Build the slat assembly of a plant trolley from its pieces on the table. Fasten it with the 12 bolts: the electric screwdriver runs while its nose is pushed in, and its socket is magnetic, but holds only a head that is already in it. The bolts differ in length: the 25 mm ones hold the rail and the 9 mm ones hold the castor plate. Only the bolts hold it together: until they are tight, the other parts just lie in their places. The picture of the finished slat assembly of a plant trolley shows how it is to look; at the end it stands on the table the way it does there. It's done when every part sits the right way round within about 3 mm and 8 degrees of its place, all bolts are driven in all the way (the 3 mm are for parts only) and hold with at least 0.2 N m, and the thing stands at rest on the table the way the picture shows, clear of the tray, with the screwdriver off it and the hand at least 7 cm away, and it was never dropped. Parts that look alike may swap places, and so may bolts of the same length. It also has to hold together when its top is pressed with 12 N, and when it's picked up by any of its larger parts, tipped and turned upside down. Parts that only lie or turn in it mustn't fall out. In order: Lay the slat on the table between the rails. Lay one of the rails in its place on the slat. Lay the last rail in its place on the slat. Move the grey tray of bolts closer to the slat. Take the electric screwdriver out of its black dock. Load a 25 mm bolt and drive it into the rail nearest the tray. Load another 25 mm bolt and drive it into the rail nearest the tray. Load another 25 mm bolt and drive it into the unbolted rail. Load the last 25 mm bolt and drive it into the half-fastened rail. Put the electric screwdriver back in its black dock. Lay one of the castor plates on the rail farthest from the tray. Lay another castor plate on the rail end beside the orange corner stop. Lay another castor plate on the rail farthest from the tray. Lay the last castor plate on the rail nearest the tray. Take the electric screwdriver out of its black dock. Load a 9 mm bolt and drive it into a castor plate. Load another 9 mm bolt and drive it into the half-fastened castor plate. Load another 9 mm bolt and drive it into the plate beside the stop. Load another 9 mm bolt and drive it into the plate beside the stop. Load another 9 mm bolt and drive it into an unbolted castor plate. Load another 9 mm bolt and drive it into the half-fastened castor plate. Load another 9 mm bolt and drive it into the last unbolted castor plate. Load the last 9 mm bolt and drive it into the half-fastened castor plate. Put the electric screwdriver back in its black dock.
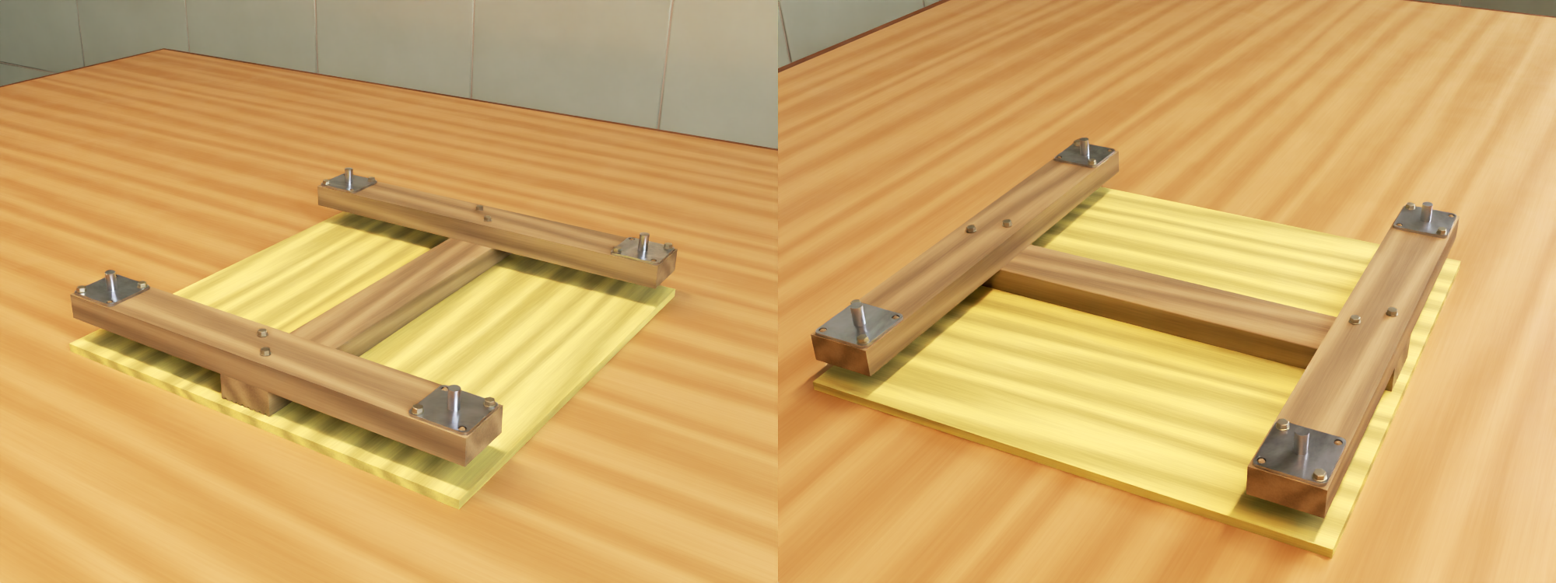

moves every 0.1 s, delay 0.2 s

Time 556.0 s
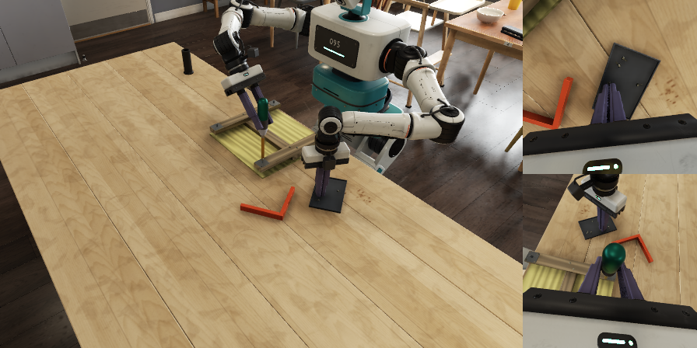C541 R504668499542578455427500432032e481619604 L545710469500600501598500520002e621645467

R500506501 L487484524519491514500
R500507501 L484483530524490517500
R500507501 L482483534527489518500
R500507501 L481483536529489518500
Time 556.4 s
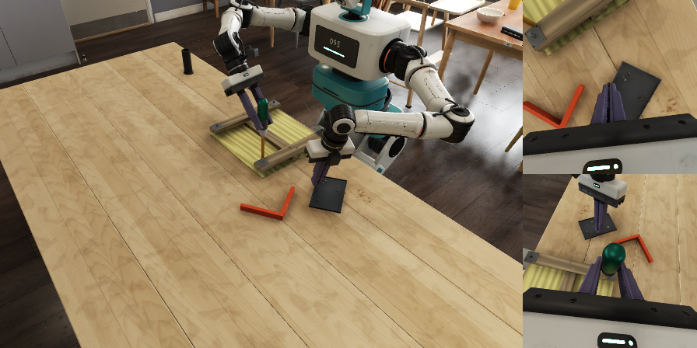C541 R504668499542578454427500432032e481619605 L541703477481596523594511531002e627645467

R500507500 L481484536531490517500
L481484535531491516500
R500507499 L481485534531492515500
R501506499 L481486533532493514500
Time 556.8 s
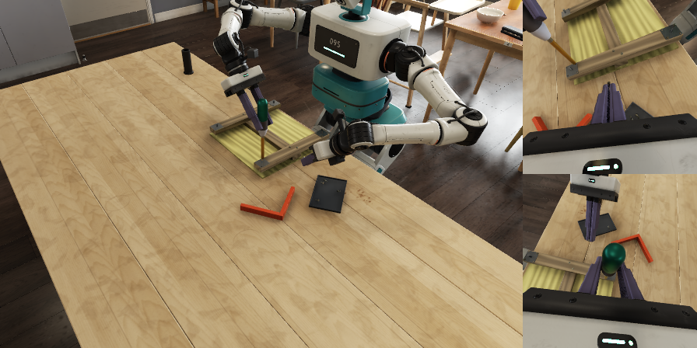C541 R504668499543578454427500432032e481619605 L532694495451565558583515554002e640650470

R501507500 L482490529529495512500e500518503
R501507501 L484494525523496510500
R501507502 L488497517515498506500
L493500510509499503500
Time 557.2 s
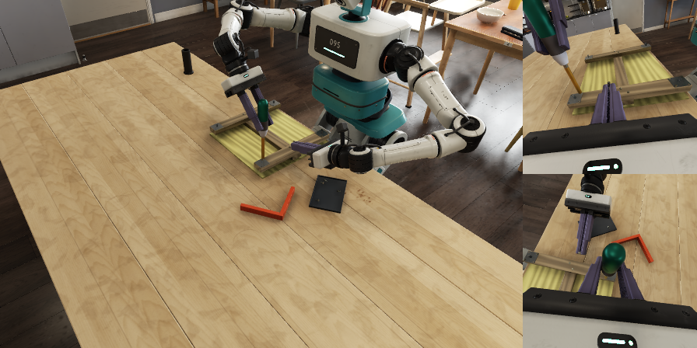C541 R504669499543578454427500432032e481620604 L525690508437526573576503565002e640658471

L496501504
R500505502
L500500500500500500500
R499507501
